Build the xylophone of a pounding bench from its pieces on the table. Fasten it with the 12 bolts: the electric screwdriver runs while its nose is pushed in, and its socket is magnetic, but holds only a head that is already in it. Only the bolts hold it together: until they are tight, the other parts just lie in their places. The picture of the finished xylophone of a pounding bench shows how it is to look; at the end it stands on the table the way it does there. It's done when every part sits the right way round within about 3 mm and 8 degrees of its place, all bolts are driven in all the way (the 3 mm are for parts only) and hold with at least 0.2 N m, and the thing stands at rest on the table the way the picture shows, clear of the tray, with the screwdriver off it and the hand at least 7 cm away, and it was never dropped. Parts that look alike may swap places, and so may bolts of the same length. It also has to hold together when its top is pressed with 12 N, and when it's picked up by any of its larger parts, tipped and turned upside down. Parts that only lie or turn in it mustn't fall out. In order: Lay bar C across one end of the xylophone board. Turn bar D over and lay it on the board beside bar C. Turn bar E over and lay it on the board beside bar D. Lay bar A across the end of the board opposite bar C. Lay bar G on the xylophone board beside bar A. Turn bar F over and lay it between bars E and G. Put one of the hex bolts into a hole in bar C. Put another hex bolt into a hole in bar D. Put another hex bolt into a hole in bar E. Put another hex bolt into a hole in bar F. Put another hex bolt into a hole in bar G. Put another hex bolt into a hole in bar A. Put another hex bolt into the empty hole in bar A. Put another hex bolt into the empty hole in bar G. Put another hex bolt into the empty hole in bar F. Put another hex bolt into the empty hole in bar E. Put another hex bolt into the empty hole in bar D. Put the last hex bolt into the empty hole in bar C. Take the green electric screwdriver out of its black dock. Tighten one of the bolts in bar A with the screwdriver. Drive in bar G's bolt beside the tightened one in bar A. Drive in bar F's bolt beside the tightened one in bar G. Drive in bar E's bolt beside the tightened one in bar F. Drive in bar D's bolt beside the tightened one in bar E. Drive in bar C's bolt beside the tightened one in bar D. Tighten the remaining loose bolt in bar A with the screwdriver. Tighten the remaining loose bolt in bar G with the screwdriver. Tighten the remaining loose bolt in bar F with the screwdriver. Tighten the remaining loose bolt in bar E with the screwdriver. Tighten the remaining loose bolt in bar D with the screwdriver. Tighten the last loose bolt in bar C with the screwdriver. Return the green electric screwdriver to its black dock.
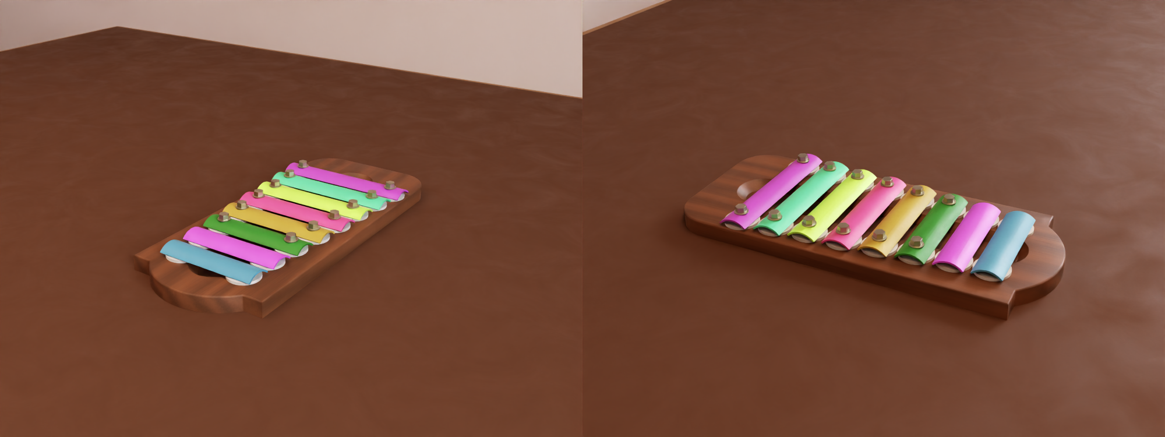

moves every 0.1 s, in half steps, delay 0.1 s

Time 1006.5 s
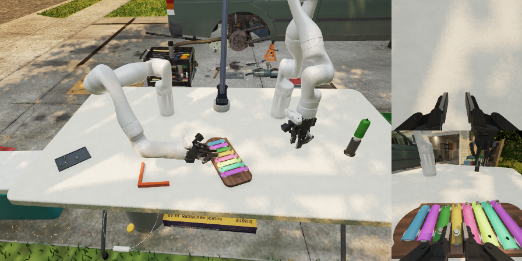C538 R519681445588538529531500405016e409591454 L607667441500600500467500595030e597525489

hold
hold
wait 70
R500496500
R498486501
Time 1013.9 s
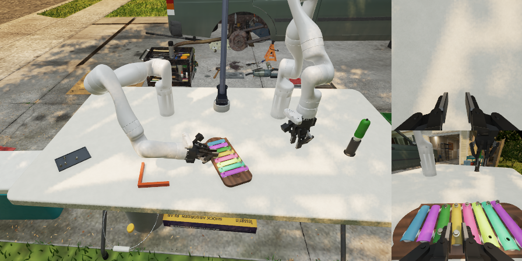C538 R519681445588538529531500405016e410591454 L607667441500600500467500595030e597525489

R491472500501500502500
R468466498498506510500
R441464498494512521500
R415470499492516529500
